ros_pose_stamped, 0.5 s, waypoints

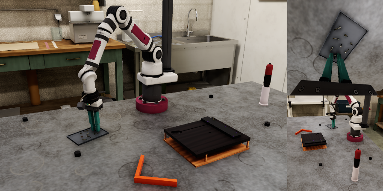R 160 -338 19, -8 9 -99, -71 -70 0, 13. Camera 1182 -538 537, -87 36 -34, 38 92 0
pose: {position: {x: 0.1596, y: -0.3382, z: 0.0190}, orientation: {x: -0.921, y: 0.384, z: 0.055, w: 0.024}}
gripper: {position: 0.0129}

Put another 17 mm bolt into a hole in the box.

pose: {position: {x: 0.1595, y: -0.3381, z: 0.0151}, orientation: {x: -0.923, y: 0.381, z: 0.055, w: 0.023}}
gripper: {position: 0.0000}
